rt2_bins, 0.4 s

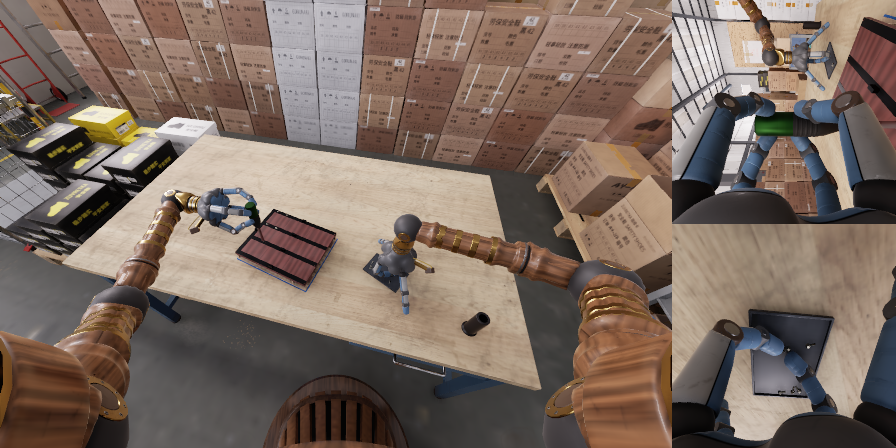R 555 -209 3, 0 0 -100, -18 98 0, 9, tips 0 -14 163, 146 0 158, 0 14 163, -146 0 158. L 673 290 223, -18 -98 -1, -71 13 -69, 40, tips 0 31 177, 30 2 177, -1 -28 177, -29 -1 177. Base. Head 0 50. Camera 114 1 835, 64 0 -77, 0 -100 0

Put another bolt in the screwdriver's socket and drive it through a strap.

0 128 128 126 128 128 128 247 128 130 128 128 128 128 128 126 128 128 128 128 128 128 128 128 128 128 222 128 128 128 128 128 128 128 128 128 128 128 128 128 128 128 128 128
